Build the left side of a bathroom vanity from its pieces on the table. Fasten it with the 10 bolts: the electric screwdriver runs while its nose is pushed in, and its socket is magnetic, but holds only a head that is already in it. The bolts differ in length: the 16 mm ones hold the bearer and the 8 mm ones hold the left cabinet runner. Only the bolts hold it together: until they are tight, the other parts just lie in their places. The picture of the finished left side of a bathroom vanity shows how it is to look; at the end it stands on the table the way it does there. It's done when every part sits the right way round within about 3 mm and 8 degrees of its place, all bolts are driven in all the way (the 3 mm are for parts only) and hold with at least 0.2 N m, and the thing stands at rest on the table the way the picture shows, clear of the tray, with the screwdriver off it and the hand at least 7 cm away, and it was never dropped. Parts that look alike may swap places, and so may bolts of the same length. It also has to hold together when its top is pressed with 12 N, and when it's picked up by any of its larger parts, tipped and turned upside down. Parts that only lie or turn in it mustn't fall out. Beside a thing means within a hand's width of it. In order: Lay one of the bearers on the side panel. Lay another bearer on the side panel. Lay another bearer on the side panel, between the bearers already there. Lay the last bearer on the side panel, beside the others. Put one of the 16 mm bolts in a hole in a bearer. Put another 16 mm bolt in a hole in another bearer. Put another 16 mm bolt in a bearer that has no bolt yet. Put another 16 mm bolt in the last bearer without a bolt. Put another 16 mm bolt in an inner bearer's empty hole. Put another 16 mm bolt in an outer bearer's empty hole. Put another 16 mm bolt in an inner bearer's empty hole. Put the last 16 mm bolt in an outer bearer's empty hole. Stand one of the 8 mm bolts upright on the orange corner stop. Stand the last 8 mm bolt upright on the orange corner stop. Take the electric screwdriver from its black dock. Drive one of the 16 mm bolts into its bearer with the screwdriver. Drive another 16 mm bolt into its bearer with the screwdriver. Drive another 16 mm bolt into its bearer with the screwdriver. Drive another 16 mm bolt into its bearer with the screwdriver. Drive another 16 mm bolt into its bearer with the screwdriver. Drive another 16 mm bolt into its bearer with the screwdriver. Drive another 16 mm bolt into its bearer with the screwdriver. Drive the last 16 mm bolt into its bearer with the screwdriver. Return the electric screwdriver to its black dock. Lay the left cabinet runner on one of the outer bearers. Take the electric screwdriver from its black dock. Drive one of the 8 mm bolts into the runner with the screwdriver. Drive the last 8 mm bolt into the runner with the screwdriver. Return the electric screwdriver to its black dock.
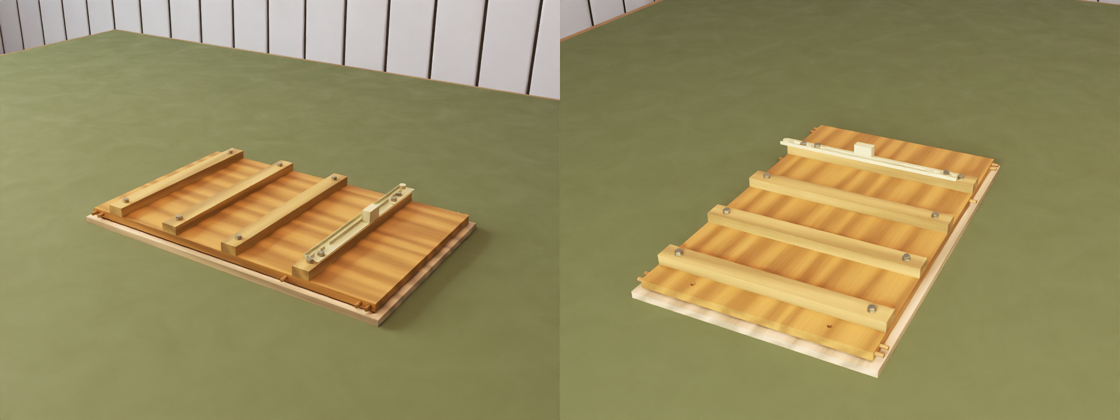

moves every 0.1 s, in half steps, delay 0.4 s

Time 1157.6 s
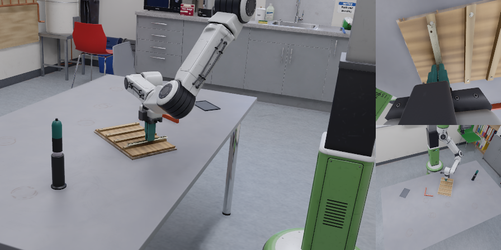C521 R468672648501600500440500580007e492606568

hold
R500502500
R500502500
R500502500
R500502500
R500502500
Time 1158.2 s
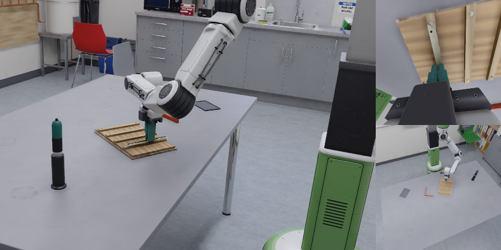C521 R468673648501600500440500580007e492606568

R500502500
hold
hold
hold
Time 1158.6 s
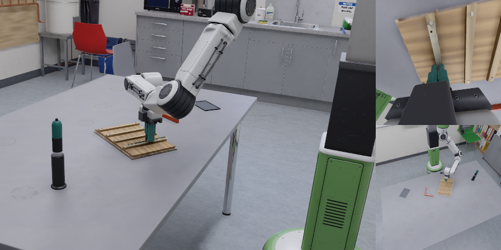C521 R468673648501600500440500580007e492606569

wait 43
R500500500
hold
hold
hold
hold
hold
hold
hold
hold
hold
hold
hold
hold
hold
hold
hold
hold
hold
hold
hold
hold
hold
hold
hold
hold
hold
hold
hold
hold
hold
hold
hold
hold
hold
hold
hold
hold
hold
hold
hold
R500502500
hold
R501502502
R501504502
hold
hold
hold
hold
R500502500
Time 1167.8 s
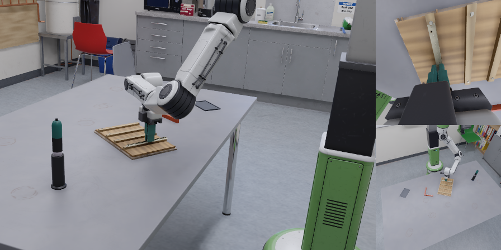C521 R468674648501600500440500580007e492606569

hold
R503502500
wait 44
R502502499
hold
R503502500
hold
hold
R502502499
hold
hold
hold
hold
hold
hold
hold
hold
hold
hold
hold
hold
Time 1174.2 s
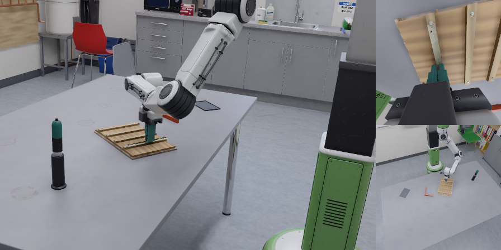C521 R468674648501600501440500580007e492606569

hold
hold
hold
hold
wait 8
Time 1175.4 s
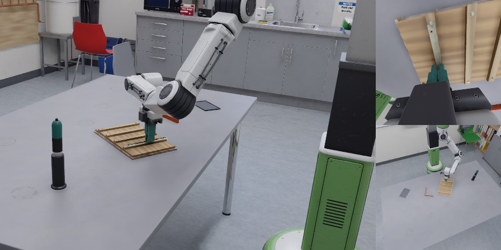C521 R468674648501600501440500580007e492606568

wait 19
R501502502
hold
R502502499
hold
R501500502
hold
hold
hold
R500500500
hold
hold
hold
hold
hold
hold
hold
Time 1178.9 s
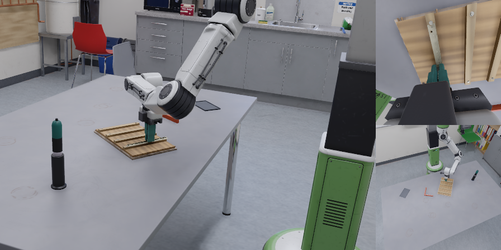C521 R468674648501600500440500580007e492606569

hold
hold
hold
hold
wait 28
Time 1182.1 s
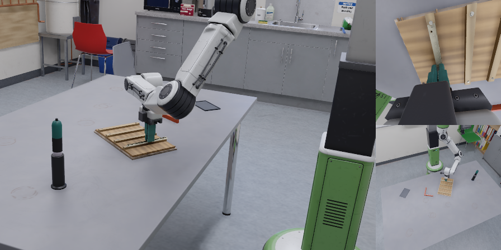C521 R468674648501600500440500580007e492606569

hold
hold
hold
hold
hold
R500500497
hold
R500500500
hold
hold
hold
R500502500
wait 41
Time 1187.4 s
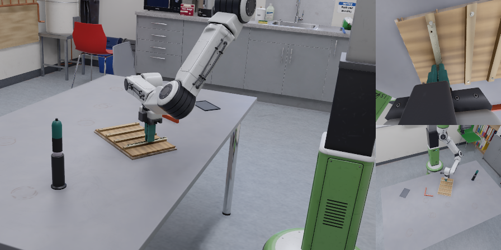C521 R468674648501600500440500580007e492606569

hold
hold
R500500500
hold
hold
R501502502
hold
R498502501
R500502500
R501502502
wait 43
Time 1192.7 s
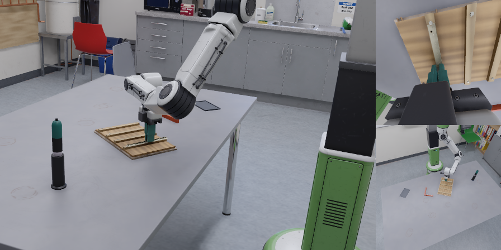C521 R468674648501600500440500580007e492606569

hold
hold
hold
hold
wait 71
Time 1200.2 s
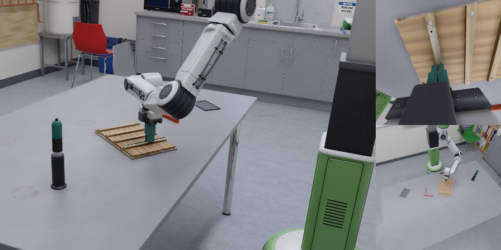C521 R468674648501600500440500580007e492606569

hold
hold
hold
hold
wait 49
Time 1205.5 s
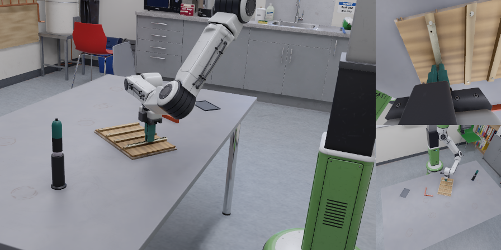C521 R468674648501600500440500580007e492606569

hold
hold
hold
hold
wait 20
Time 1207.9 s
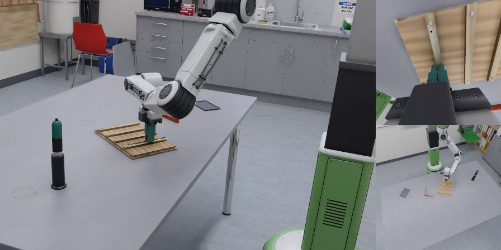C521 R468674648501600500440500580007e492606569

hold
hold
hold
hold
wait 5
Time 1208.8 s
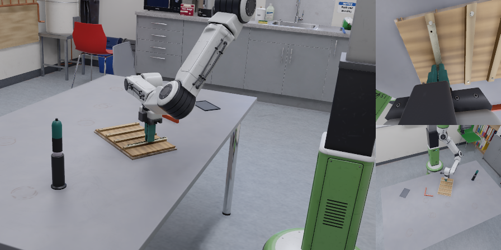C521 R468674648501600500440500580007e492606569

hold
hold
hold
hold
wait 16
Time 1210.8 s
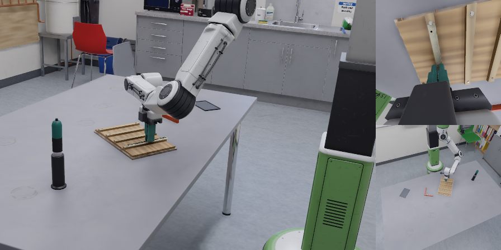C521 R468674648501600500440500580007e492606569

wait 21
R500502500500500500505
hold
hold
hold
hold
hold
R503498500
hold
hold
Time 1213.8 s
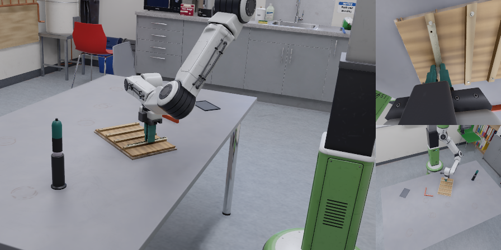C521 R468674648501600500440500580012e492606569

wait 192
Re493496498
R500490500
R500474500e497474500
R500458500e501456502
R500450500e504444502
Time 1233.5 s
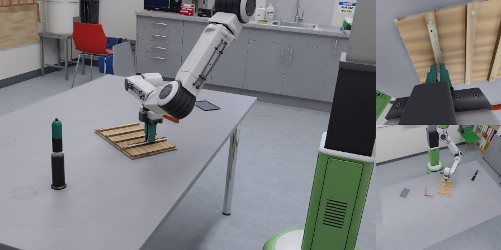C521 R468674648501600500440500580012e492606569

R500452500e504444502
R500456500e504450502
R500470500e504462502
R500486500
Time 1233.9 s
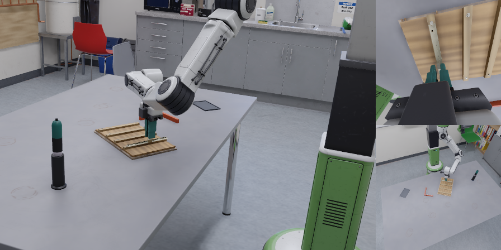C521 R468667648501600500440500580012e491599568

hold
hold
R500498500
hold
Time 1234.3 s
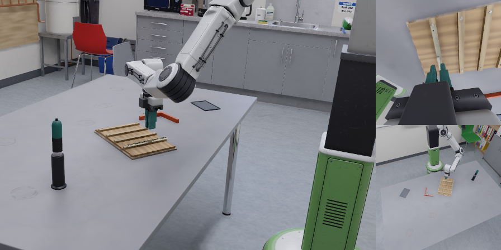C521 R468659648501600500440501580012e491591569

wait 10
R500500500500500500504
R497496497500502500500
R494492490500506500500
R485484476500510500500
R473476463500516500503
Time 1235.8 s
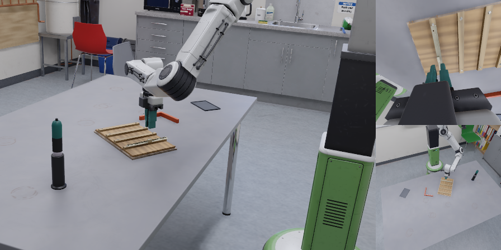C521 R468659648501600500440500580012e491591569

R463466448500524500500
R455456436502532499507
R451452429502536499500
R450452427500536500503
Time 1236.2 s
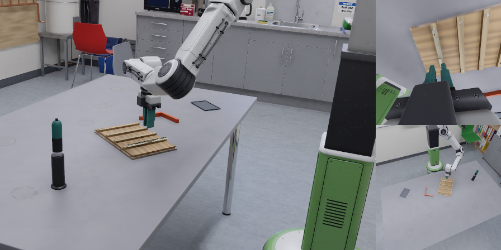C521 R465656643501600500446500584019e490588565

R447452427500536500500e484430451
R444452427500536500504
R443454428500538500500
R444456429500538500503
